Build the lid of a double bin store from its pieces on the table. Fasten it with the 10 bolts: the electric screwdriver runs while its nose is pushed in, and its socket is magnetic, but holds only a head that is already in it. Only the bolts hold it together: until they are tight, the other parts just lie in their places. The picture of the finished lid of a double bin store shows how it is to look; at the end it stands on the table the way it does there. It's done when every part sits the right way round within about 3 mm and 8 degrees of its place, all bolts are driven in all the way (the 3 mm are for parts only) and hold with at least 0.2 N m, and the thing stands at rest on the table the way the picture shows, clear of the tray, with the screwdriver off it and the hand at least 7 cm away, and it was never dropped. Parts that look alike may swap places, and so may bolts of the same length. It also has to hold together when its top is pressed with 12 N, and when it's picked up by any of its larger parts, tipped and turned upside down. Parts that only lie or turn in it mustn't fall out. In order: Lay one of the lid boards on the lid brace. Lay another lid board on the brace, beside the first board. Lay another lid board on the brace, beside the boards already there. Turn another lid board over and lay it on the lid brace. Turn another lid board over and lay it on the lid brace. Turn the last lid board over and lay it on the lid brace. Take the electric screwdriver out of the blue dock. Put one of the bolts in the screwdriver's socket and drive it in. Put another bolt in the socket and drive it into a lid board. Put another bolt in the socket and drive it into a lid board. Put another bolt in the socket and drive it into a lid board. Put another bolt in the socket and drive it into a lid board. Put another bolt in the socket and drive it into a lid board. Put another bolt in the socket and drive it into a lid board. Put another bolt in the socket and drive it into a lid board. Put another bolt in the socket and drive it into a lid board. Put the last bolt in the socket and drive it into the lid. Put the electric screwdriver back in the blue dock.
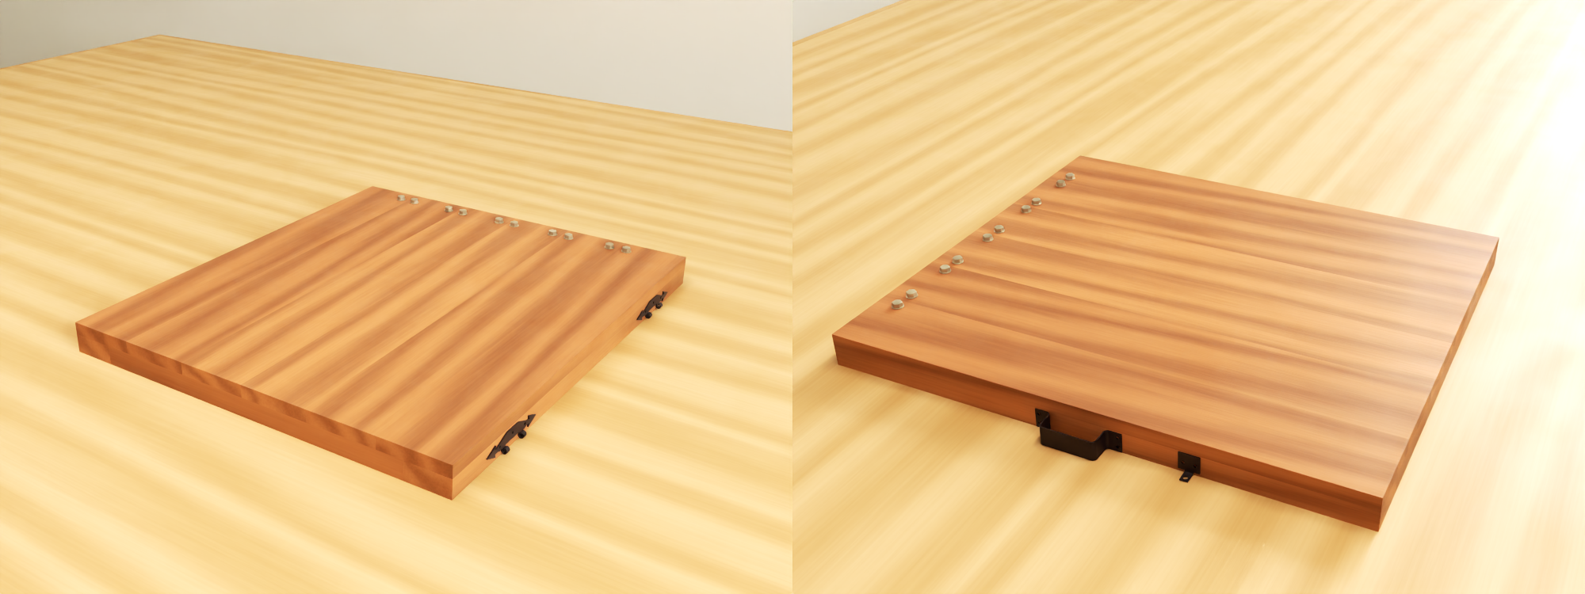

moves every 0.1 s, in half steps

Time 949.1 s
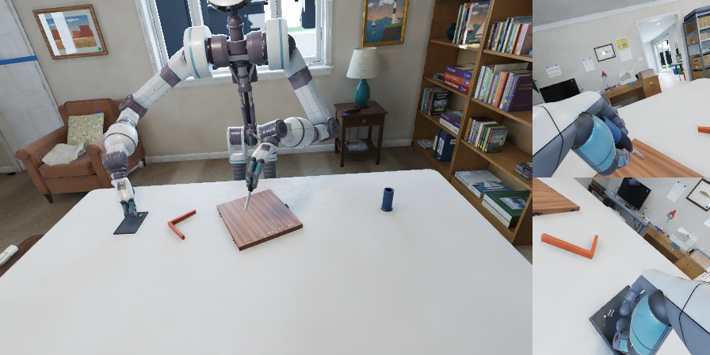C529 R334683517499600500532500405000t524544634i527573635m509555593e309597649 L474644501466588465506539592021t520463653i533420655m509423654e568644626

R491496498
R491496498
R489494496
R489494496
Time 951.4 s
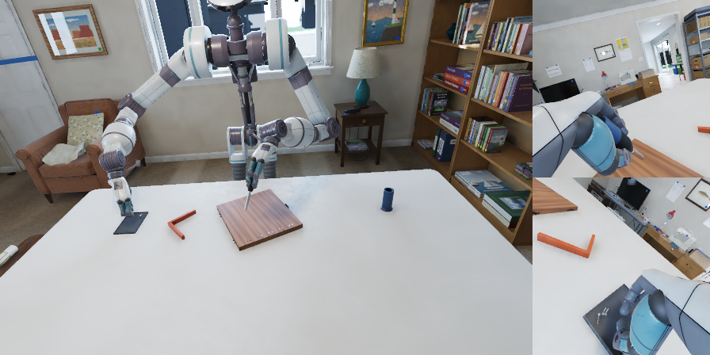C529 R332682516499600500532500405000t524544634i527573635m509555593e308595648 L474644501466588465506539592021t521463653i533420655m509424654e568644626

hold
hold
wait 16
R500500502500502500500
R501500504500506500500
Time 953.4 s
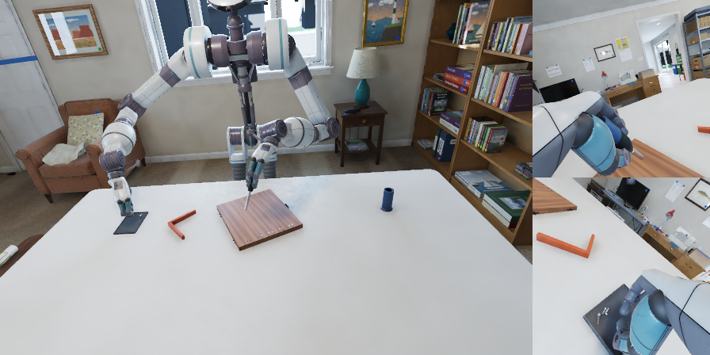C529 R332682516499600500531500405000t524544634i527573635m509555593e308595648 L474644501466588465506539592021t521463653i533420655m509424654e568644626

R501500506500512500500
R502500508500518500500
R504500507500524500500
R504500507500530500500
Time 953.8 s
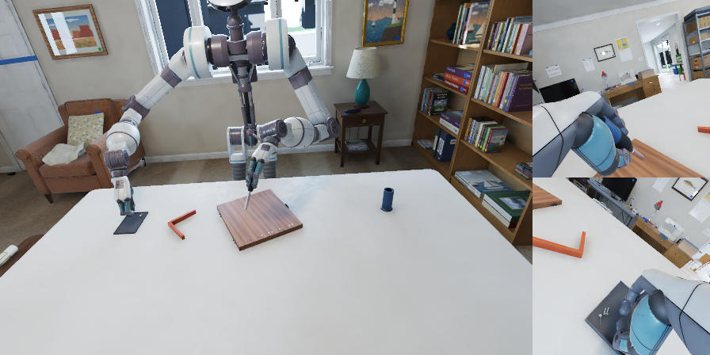C529 R332682518500600500516500401000t524544634i527573635m509555593e310599652 L474644501466588466506539592021t521463653i533420655m509424654e568644626

R503500505500534500500
R501500506500536500500
R501500506500536500500
R501500504500536502500
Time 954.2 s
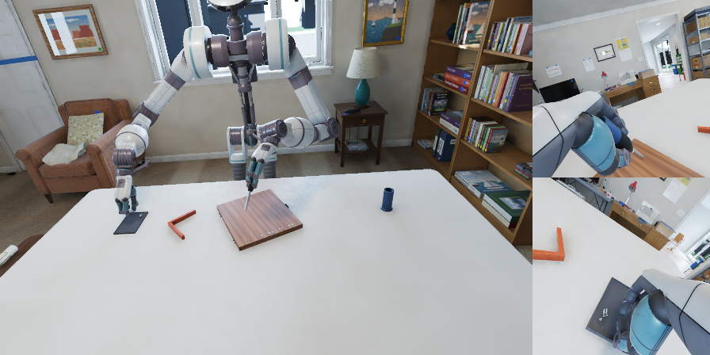C529 R333682519501600500490500401000t524544634i527573635m509555593e319610657 L474644501466588466506539592021t521463653i533420655m509424654e568644626

R503500503500536502500
R501500504500538502500
R501500506500538502500
R501500506500536502500
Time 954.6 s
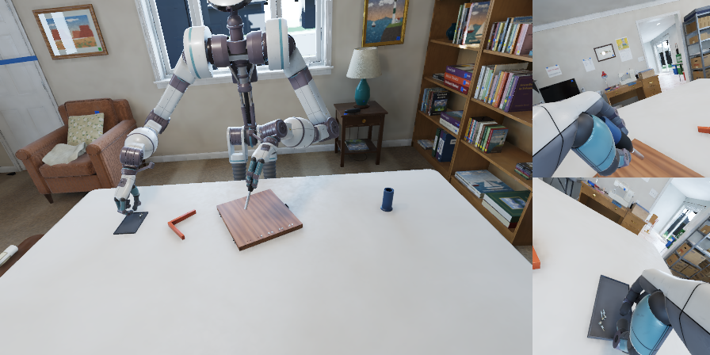C529 R333682520501600500462500407000t524544634i527573635m509555593e331622660 L474644501466588465506539592021t521463653i533420655m509424654e568644626

R503500505500534502500
R503500505500534500500 Lm500511496
R503500505500528502500
R503500505500520502500
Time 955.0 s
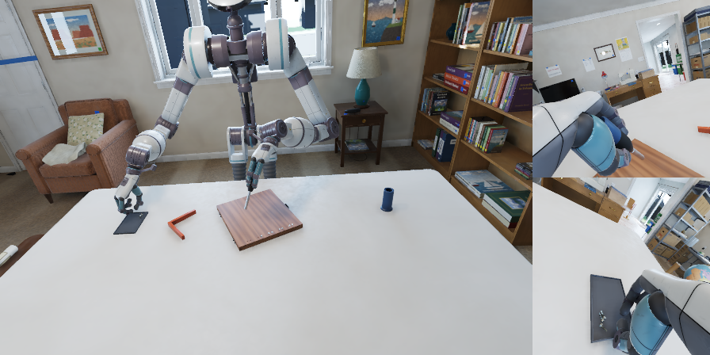C529 R333681522501600499443500418000t524544634i527573635m509555593e342631659 L474644501466588465506539592021t521463653i533420655m509423654e568644626

R503500505502514502500
R503502505502508502500
hold
R500500500500500500500
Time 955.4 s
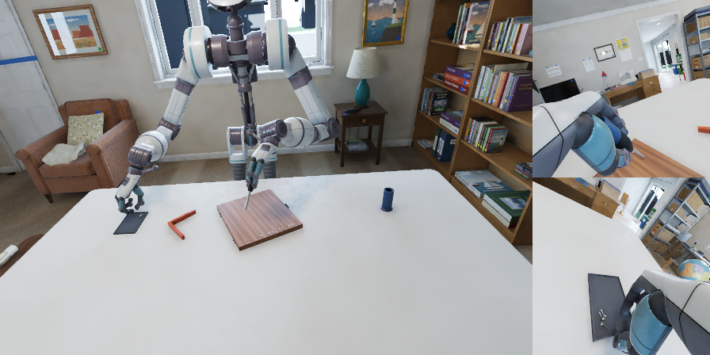C529 R334682522500600500438500421000t524544634i527573635m509555593e346633659 L474644501466588465506539592021t521463653i533420655m509423654e568644626

hold
hold
hold
hold
hold
hold
hold
hold
Lt505468488
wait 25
Rt500499500i499501501
R502500498
R503500495500498500500
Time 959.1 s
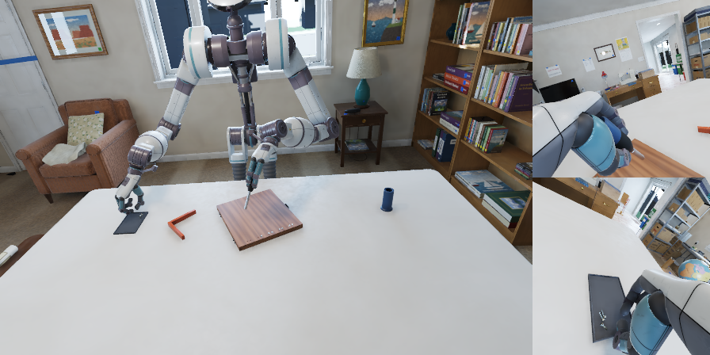C529 R334682522501600500439500421000t524543634i527573636m509555593e345633659 L474644501466588465506539592021t521463653i533420655m509423654e568644626

R504500491500494500500
R506500489498488500500
R506502489498480498500 Lm500511495
R506502491498474498500
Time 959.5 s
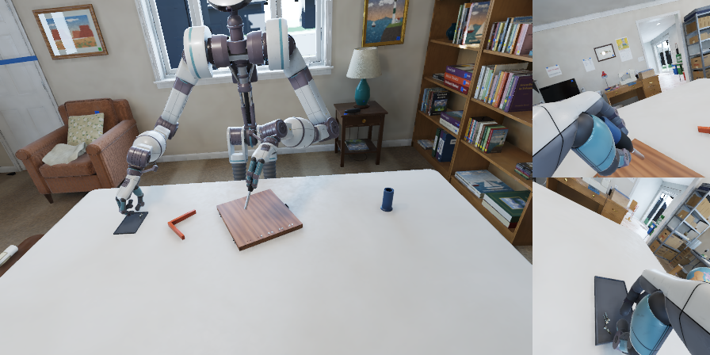C529 R335682520501600499448500415000t524543634i527573636m509555593e343631658 L474644501466588465506539592021t521463653i533420655m509423654e568644626

R503500493497470497500
R503498495497468497500
R501498496497466497500
R501500496497466497500
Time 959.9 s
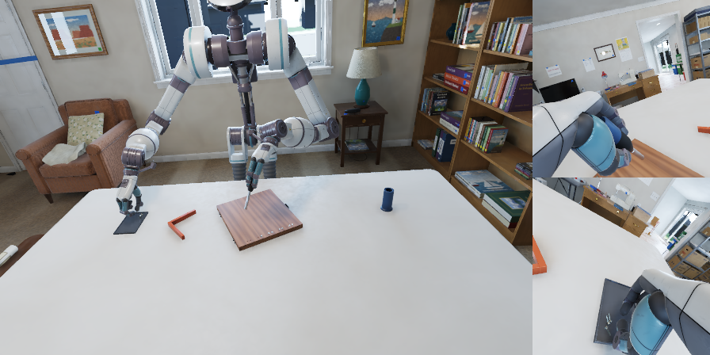C529 R336682518502600498470499404000t524543634i527573636m509555593e333623659 L474644501466588465506539592021t521463653i533420655m509424654e568644626

R501500496497464497500
R501500496497464497500
R501500496497464495500
R503500495497466495500
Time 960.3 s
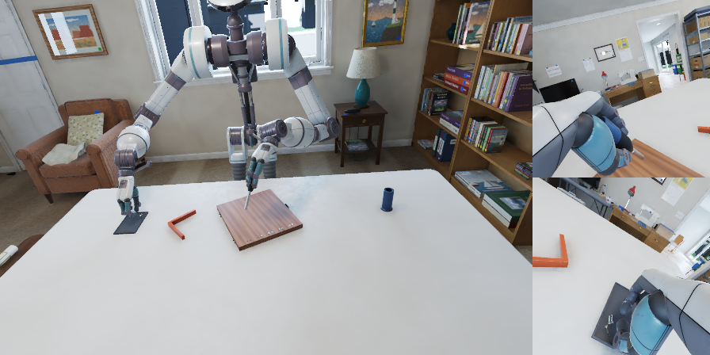C529 R336682517504600497497498400000t524543634i527573636m509555593e321612657 L474644501466588465506539592021t521463653i533420655m509424654e568644626

R501500496497466497500
R501500496497464497500
R501500496497464497500
R501500496497466497500 Lm499511495
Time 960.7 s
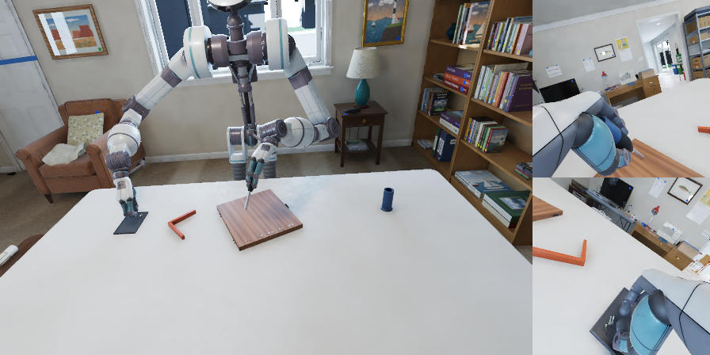C529 R337682516506600497523496403000t524543634i527573636m509555593e311599651 L474644501466588465506539592021t521463653i533420655m509424654e568644626

R501500496499466496500
R501502496499466496500
R501500494497464497500
R501500496497464497500
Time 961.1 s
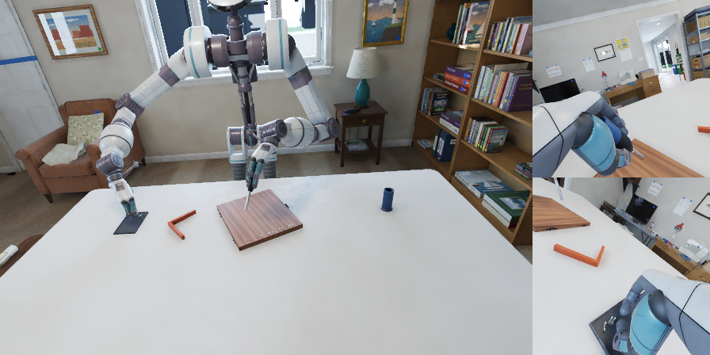C529 R337682515509600498547494412000t524543634i527573636m509555593e307594645 L474644501466588465506539592021t521463653i533420655m508424654e568644626

R501498496499466496500
R503500495499466496500
R503500493497466497500
R503500495497466497500
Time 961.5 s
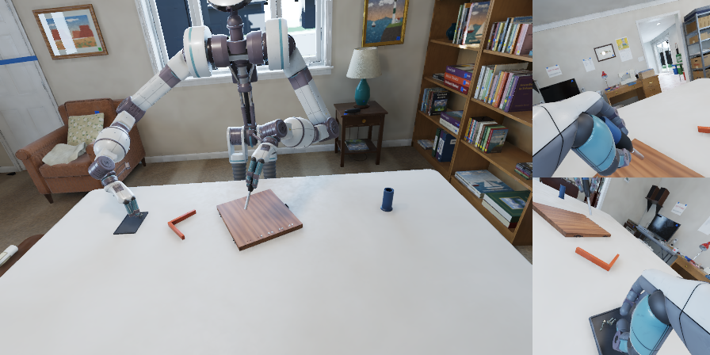C529 R338682514511599498568491427000t524543634i527573636m509555593e309598639 L474644501466588465506539592021t521463653i533420655m508424654e568644626

R503500495500466498500
R503500495500464498500
R501500494500464498500
R503500493500466498500
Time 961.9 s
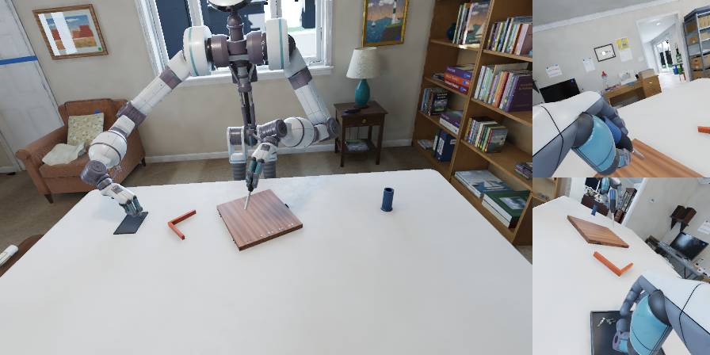C529 R338682513513599500585489448000t524543634i527573636m509555593e311602631 L474644501466588465506539592021t521463653i533420655m508424654e568644626

R503500493500466498500
R501500496500466498500
R503500493500468498500
R504502491500470498500
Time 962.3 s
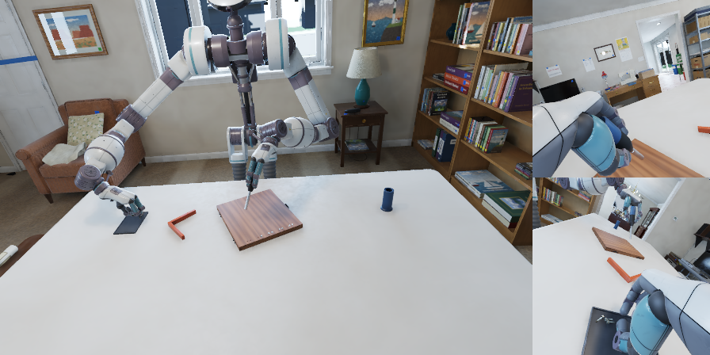C529 R339682512515599502595486471000t524543634i527573636m509555593e314604622 L474644501467588465506539592021t521463653i533420655m508424654e568644626

R503502487500474500500
R505502487500480500500
R506500489500488500500
R504500491500494500500
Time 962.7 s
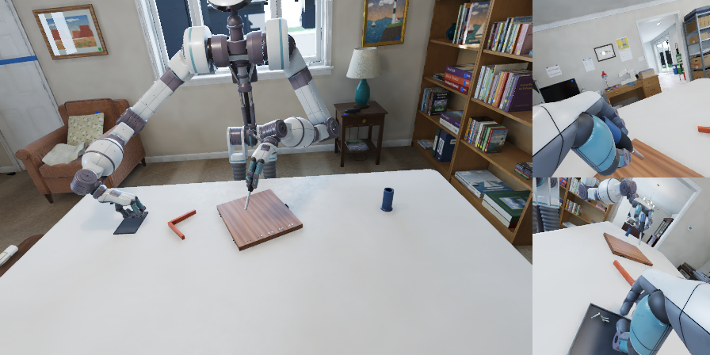C529 R340683509515599503598485483000t524543634i527573636m509555593e317606614 L474644501466588466506539592021t521463653i533420655m508424654e568644626

R503500495
R502500498
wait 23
Lm500510496
hold
hold
hold
hold
hold
hold
hold
hold
hold
hold
Rt500501500i500499500
R501502504500496500500
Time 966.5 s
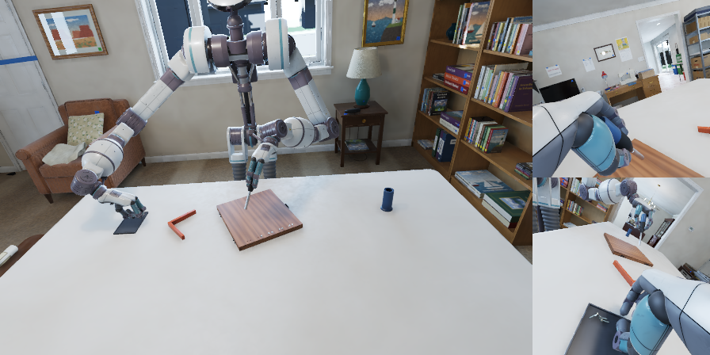C529 R340683509515599503598485484000t524543634i527573636m509555593e317606613 L474644501466588465506539592021t521463653i533420655m508424654e568644626

R500504508500492500500
R500504510500492500500
R500504510500492500500 Lt504468489
R500504510500490502500
